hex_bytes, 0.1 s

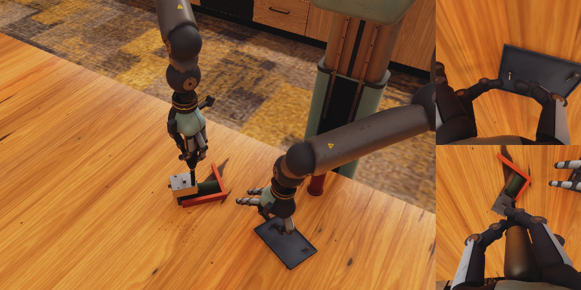R -77 723 745, -1 100 1, 79 2 -62, 25, tips 0 -9 144, 23 2 146, 0 34 146, -23 -1 145. L 146 894 640, -8 99 9, 68 12 -73, 16, tips 0 18 129, 23 -103 129, 0 -16 130, -23 -102 129. Base. Camera 1679, 0 69 73, 100 0 0

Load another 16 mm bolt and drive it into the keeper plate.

800800800800800800EA8800800800800800800800800800800800800800800800800800800E06800800800800800800800800800800800800800800800
